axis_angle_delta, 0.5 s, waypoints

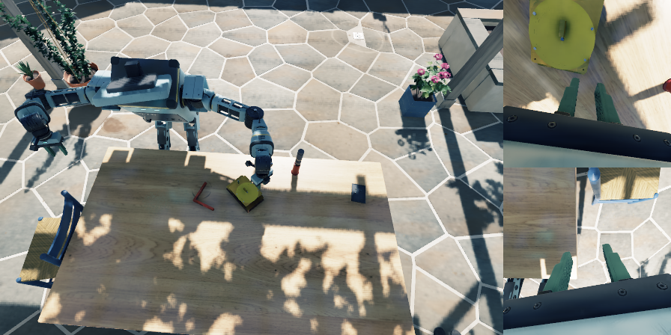R 439 -404 1037, 13 1 -99, 24 -97 3, 47. L 483 628 914, 1 1 -100, -70 71 -1, 26. Base. Camera 1121 615 2187, -50 -3 -86, -7 100 0

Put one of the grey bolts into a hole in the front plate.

right position: 0.0 0.1 0.0; rotation: -0.93 0.38 -0.01 0.1
left position: 0.0 0.0 0.0; rotation: -0.83 -0.54 0.13 0.1
base: 0.0 6.6 -0.1
